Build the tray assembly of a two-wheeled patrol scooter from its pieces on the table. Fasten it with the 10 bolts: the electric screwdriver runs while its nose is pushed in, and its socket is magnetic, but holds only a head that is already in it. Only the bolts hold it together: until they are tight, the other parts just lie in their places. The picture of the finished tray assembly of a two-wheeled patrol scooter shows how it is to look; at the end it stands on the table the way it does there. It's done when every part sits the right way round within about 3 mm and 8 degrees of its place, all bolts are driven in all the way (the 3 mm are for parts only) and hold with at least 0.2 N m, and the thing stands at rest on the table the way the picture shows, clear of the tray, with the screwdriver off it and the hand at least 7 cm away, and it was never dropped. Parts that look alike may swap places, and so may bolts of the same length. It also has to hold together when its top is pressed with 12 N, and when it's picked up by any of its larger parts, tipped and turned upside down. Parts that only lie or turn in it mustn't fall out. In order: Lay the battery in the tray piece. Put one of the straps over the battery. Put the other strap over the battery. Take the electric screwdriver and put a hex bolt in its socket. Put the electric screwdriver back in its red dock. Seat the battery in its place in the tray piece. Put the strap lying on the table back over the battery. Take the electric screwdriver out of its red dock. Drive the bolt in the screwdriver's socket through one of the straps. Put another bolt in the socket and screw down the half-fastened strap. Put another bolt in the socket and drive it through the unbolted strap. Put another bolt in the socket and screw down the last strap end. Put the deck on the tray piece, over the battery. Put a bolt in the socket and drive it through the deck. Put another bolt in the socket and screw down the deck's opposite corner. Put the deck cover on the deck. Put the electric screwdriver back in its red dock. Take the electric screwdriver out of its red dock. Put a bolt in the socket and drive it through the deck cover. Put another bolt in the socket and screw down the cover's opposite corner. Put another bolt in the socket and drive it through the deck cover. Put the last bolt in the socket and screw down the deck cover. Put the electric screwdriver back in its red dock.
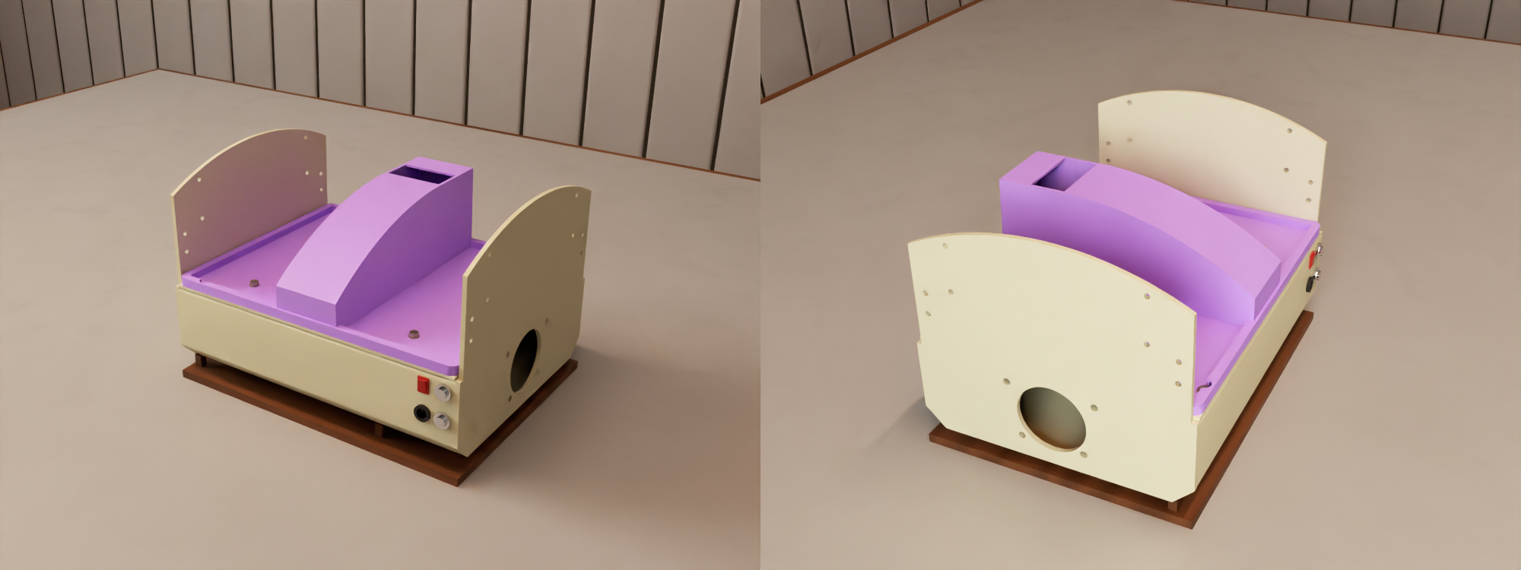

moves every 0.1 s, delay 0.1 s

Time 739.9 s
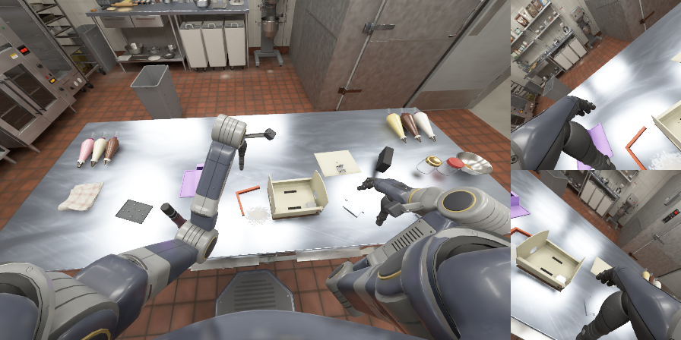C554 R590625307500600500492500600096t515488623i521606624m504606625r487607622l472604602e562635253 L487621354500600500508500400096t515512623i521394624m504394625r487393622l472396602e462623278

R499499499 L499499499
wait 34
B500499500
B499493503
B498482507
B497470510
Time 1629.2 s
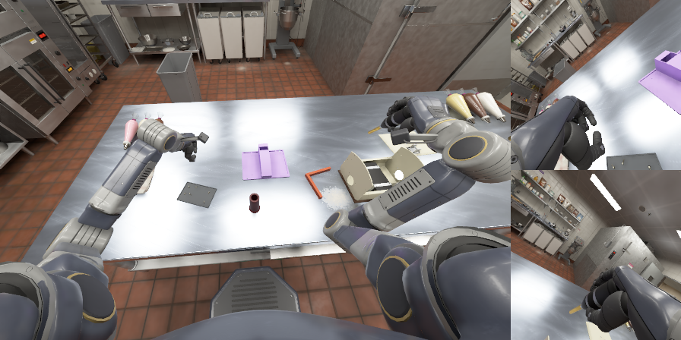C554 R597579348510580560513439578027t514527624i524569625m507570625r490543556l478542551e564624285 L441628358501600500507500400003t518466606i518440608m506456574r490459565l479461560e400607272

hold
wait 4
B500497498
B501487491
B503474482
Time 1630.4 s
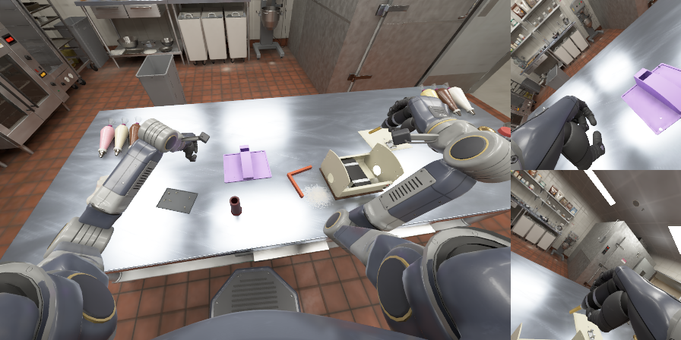C554 R598579348510580559513440579027t514527624i524569625m507570625r490543556l478542551e569624284 L442629357501600500507500400003t518466606i518440608m506456574r490459565l479461560e405607274

B504442459
B504446462
B504453467
B503462473
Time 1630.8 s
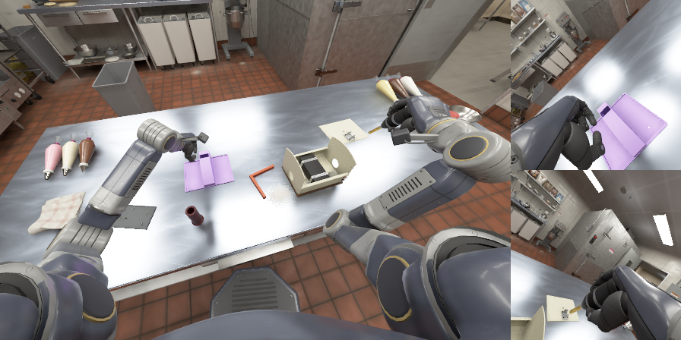C554 R597579347510580560513440579027t514527624i524569625m507570625r490543556l478542551e566624285 L441628357500600500507500400003t518466606i518440608m506456574r490459565l479461560e402607274

B502474482
B501488491
B502493495
Rm499483493 B506486489
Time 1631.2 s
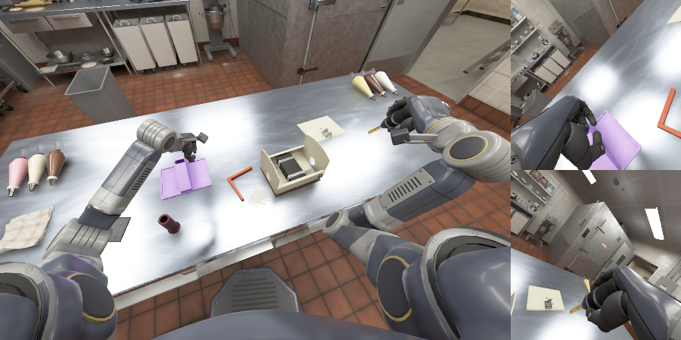C554 R596579347510580560513440579027t514527624i524569625m507570625r490543556l478542551e563624285 L440628357500600500507500400003t518466606i518440608m506456574r490459565l479461560e399608272

B510473480
B514461471
B518452464
B520446459
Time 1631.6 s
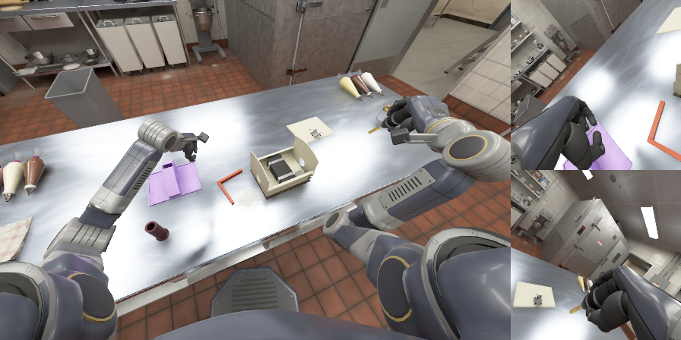C554 R598579348511580560513439578027t514527624i524569625m507570625r490543556l478542551e570624286 L443629358501600500507500400003t518466606i518440608m506456574r490459565l479461560e406607276

B519444458
B518446460
B517451463
B515459468
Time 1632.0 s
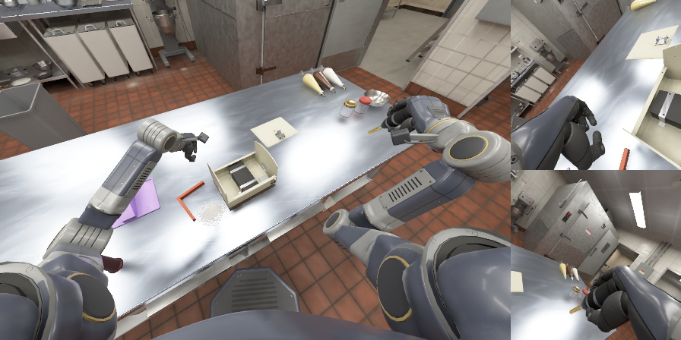C554 R597579347510580560513440579027t514527624i524569625m507570625r490543556l478542551e567624285 L441628357501600500507500400003t518466606i518440608m506456574r490459565l479461560e403607274

B511470476
B507482486
B504492494
B506492494
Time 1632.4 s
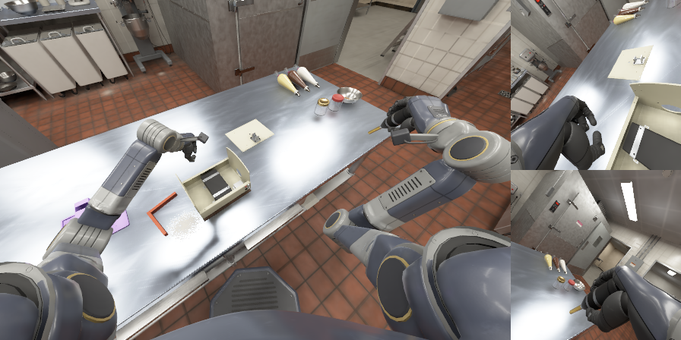C554 R596579347510580560514440579027t514527624i524569625m507570625r490543556l478542551e562624284 L440628357500600500507500400003t518466606i518440608m506456574r490459565l479461560e398607271

B512483486
B520472476
B526462467
B531454462
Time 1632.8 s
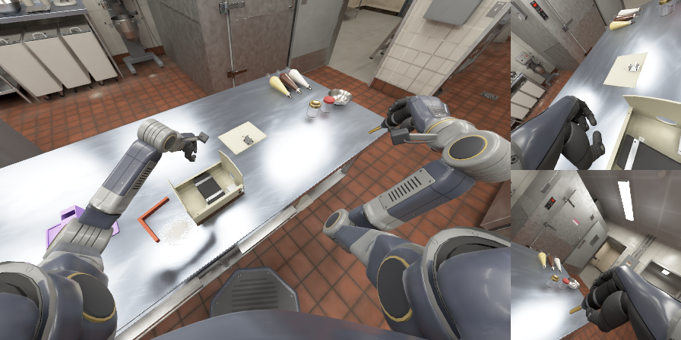C554 R598578348511579560513439578027t514527624i524569625m507570625r490543556l478542551e569624287 L442628358501600500507500400003t518466606i518440608m506456574r490459565l479461560e406607278

B533451460
B532451460
B530454461
B527459465
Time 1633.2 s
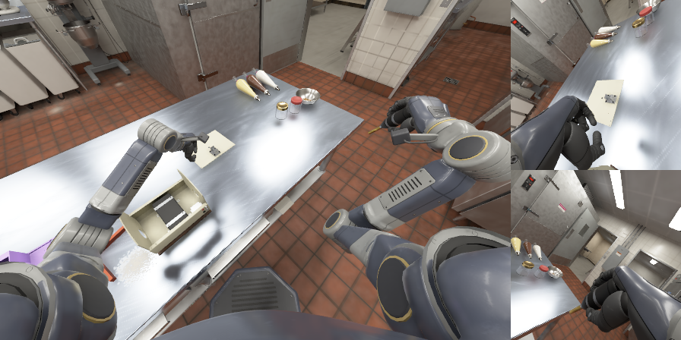C554 R597579347510580559513440579027t514527624i524569625m507570625r490543556l478542551e567624285 L441628357501600500507500400003t518466606i518440608m506456574r490459565l479461560e403607275

B523467472
B517477480
B509488489
hold
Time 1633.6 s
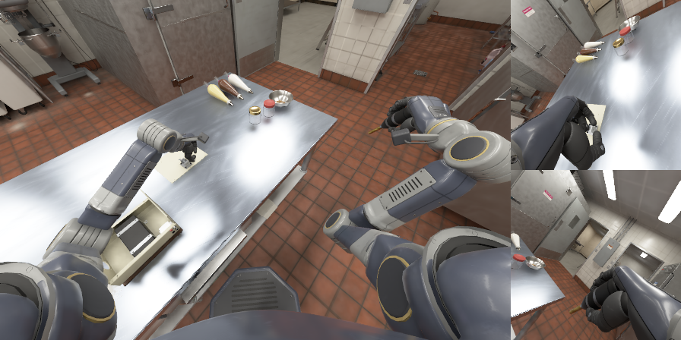C554 R596580347510580559514440579027t514527624i524569625m507570625r490543556l478542551e563624284 L441628357500600500507500400003t518466606i518440608m506456574r490459565l479461560e399607271

Rt504530489
Ri498486496 L499499498500500500500
hold
hold
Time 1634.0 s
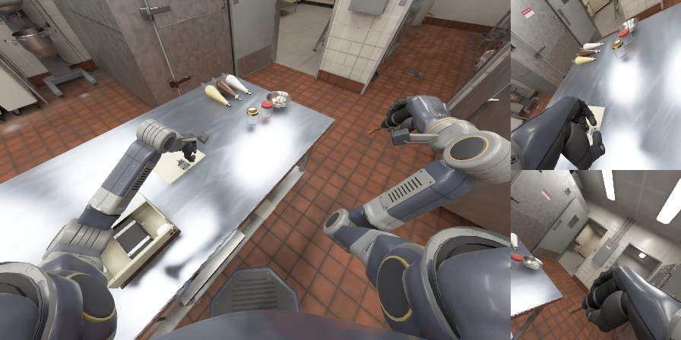C554 R597578348510579560513439578027t514527624i524569625m507570625r490543556l478542551e565624286 L442628358501600500507500400003t518466606i518440608m506456574r490459565l479461560e401607273

L501500500
hold
hold
hold
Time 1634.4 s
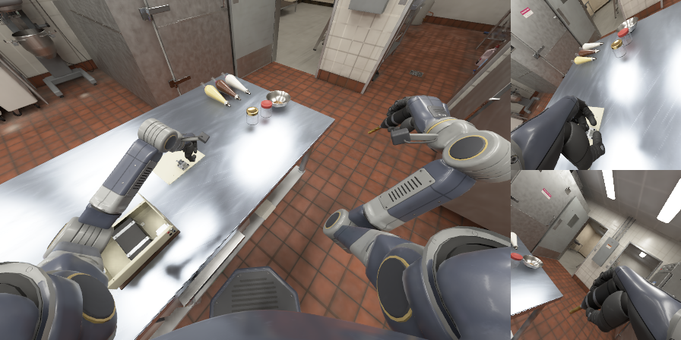C554 R597579348510580560513440579027t514527624i524569625m507570625r490543556l478542551e564624285 L441628357500600500507500400003t518466606i518440608m506456574r490459565l479461560e400607272

hold
hold
hold
hold
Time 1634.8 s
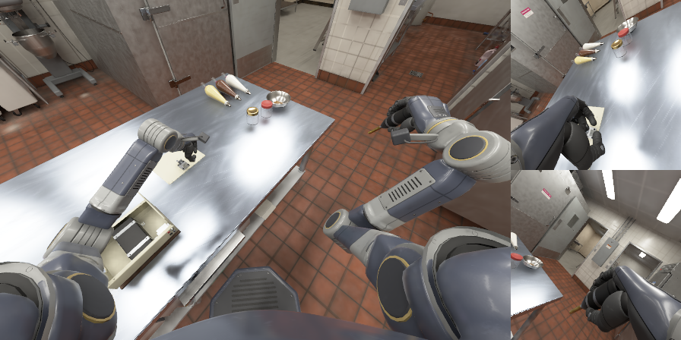C554 R597579348510580560513440579027t514527624i524569625m507570625r490543556l478542551e564624285 L441628357500600500507500400003t518466606i518440608m506456574r490459565l479461560e400607273

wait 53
Lt500501502i500499503m500500501
Lt500507508i498490511m499499510
Lt500521517i499475517m498487533
Lt499535516i502463513m499460546
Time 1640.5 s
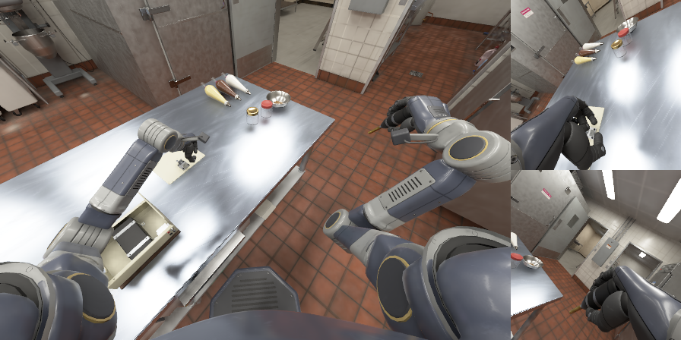C554 R597579348510580560513439578027t514527624i524569625m507570625r490543556l478542551e564624285 L441628358500600500507500400019t518475616i516427620m505455589r490459565l479461560e400607273

Lt499536508i506468505m500446538
Lt498523501i506482499m501453517
Lt498511498i504494498m502474502
Lm501489499
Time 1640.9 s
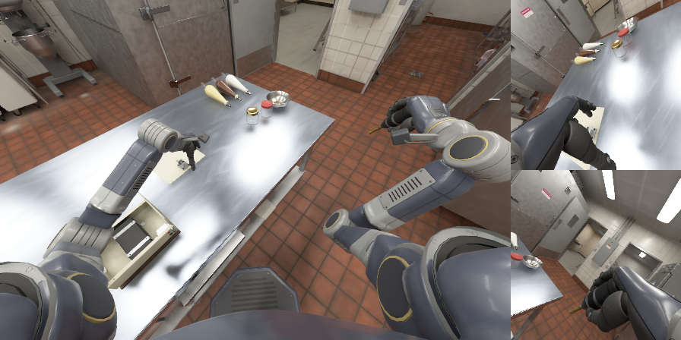C554 R597579348510580560513439578027t514527624i524569625m507570625r490543556l478542551e564624285 L441628358500600500507500400096t516510624i523396625m506398626r490459565l479461560e400607273

hold
Li501499500
hold
Li500502501
L495502502501496501500t500497501i500504502m500501500
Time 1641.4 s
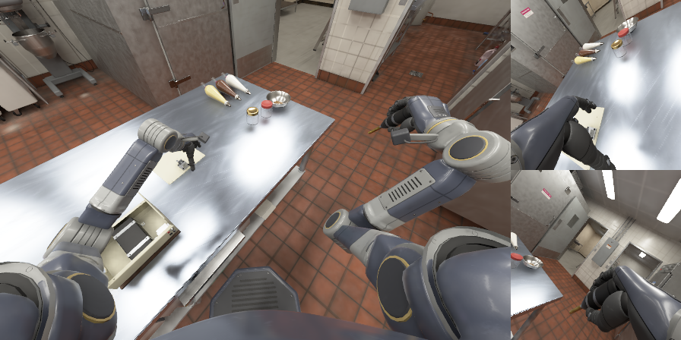C554 R597579348510580560513439578027t514527624i524569625m507570625r490543556l478542551e564624285 L441628358500600500507500400096t515512623i524394624m506394626r490459565l479461560e400607273

L488506508502489503500t500490503i500509503m500505501r500500499l500500498
L481512513503482506500t500479504i499513503m500511501r500500497l500500497
L475517517503476509500t501465503i499518502m500518500
L473520519503473510500i499513500r500500497l501499497
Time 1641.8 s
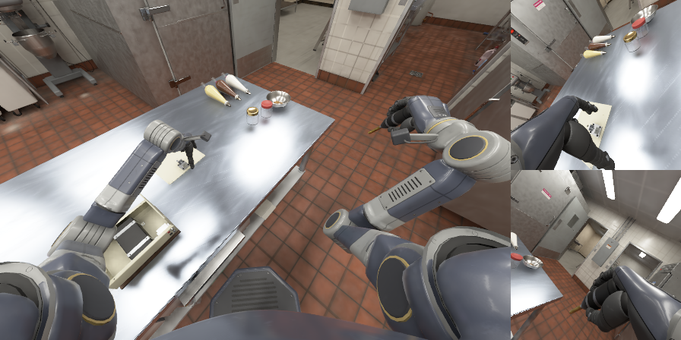C554 R597579348510580560513439578027t514527624i524569625m507570625r490543556l478542551e564624285 L435633362493600502528504404076t515497627i523408628m506402626r490459563l479461557e403608276

L473521520502473510500t501473498i500512498m500514499r500500497e515494522
L472520520501473510500t500490498i500505497m500506499l501499498
L471519520500472511500t499512497i501500497m500505499r500501503l500500502
L474517518500475510500t499522498i501493498m500499500
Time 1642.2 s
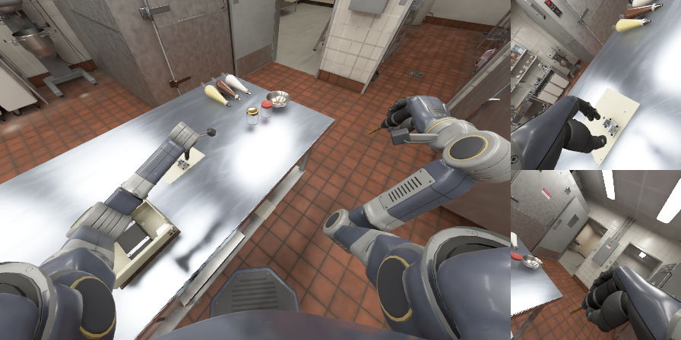C554 R597579348510580560513439578027t514527624i524569625m507570625r490543556l478542551e564624285 L422642372478598497564512424033t516468626i522423627m506418625r490459561l479460555e411605286

L479511515500481508500t499520499i501492499m500497500
L486505508500488504500r500500502l500500502
L494501502500495501500m500498500
Ll500500502
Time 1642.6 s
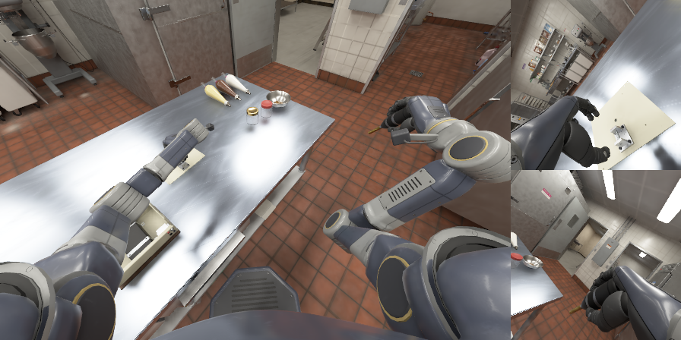C554 R597579347510580560513440579027t514527624i524569625m507570625r490543556l478542551e564624285 L413647377471595490579518442060t515491625i524415625m506415625r490460565l479460558e418601293

Lr500499501
hold
hold
hold
hold
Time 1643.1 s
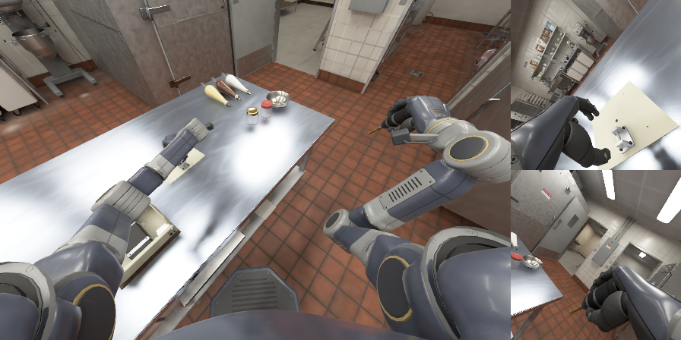C554 R597579347510580560513439578027t514527624i524569625m507570625r490543556l478542551e564624285 L413647377471595490579518442061t515492625i524415625m506415625r490460566l479461560e418601293

Ll500501500
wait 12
Rt503530488
hold
hold
hold
hold
L499503499
L499510499
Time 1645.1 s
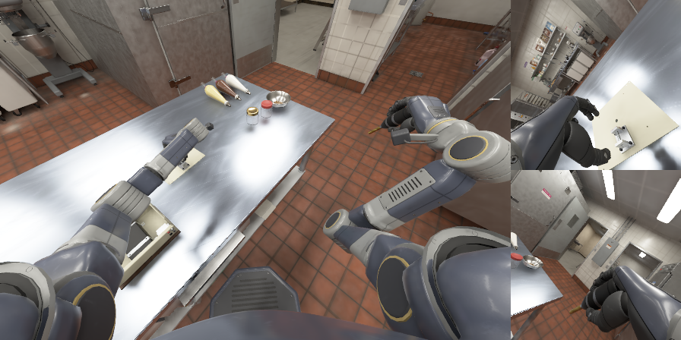C554 R597579347510580560513439578027t514527624i524569625m507570625r490543556l478542551e564624285 L413647377471595490579518442061t515492625i524415625m506415625r490460566l479461560e418601293

L498518500500500501500
L497523500
L498524499500501500500
L498522498e504503500
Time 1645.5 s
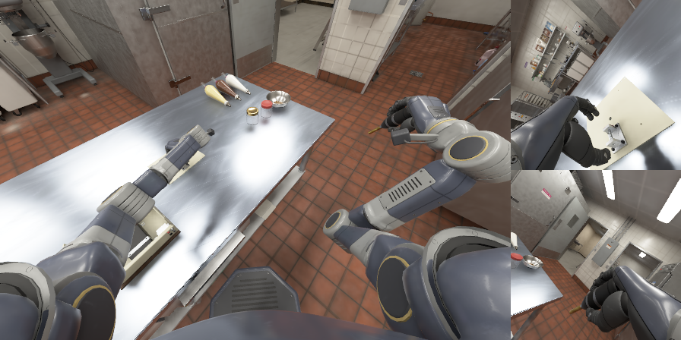C554 R597579347510580560513440579027t514527624i524569625m507570625r490543556l478542551e564624285 L412657377470595489579518441061t515492625i524415625m506415625r490460566l479461560e421604293

L498518498
L500513499
L501509499
hold
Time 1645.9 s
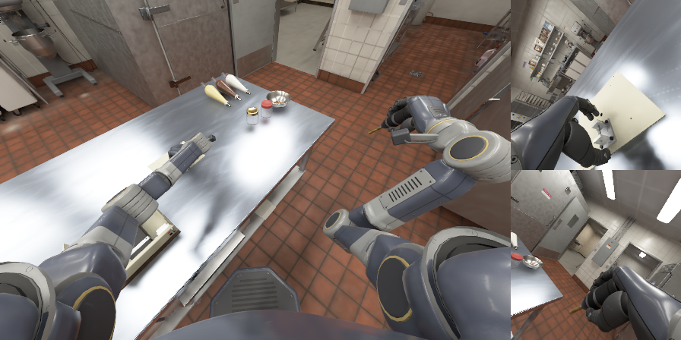C554 R597579347510580560513440579027t514527624i524569625m507570625r490543556l478542551e564624285 L412664377470595490579518441061t515492625i524415625m506415625r490460566l479461560e422605293

hold
hold
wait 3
Lt500496500i500506500m500505500
Lt500490500m500510500
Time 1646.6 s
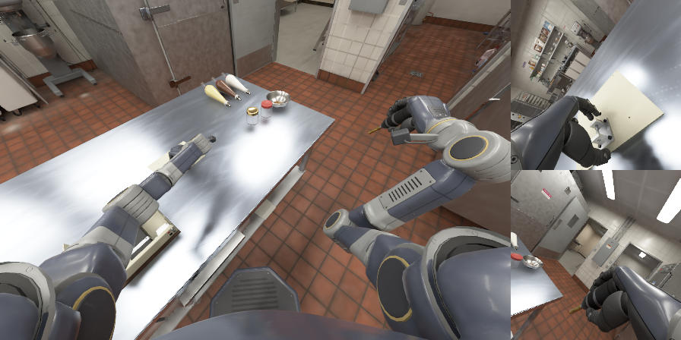C554 R597579347510580560513440578027t514527624i524569625m507570625r490543556l478542551e564624285 L412664377470595490579518441060t515491625i524416625m506416625r490460566l479461560e422605293

Li500505500m500505500
Lt500496500i500505500m500505500
Rt504530489 Lt500501500i500501500m500501500
Lt501491499i500505500m500506499r500500499l500499499
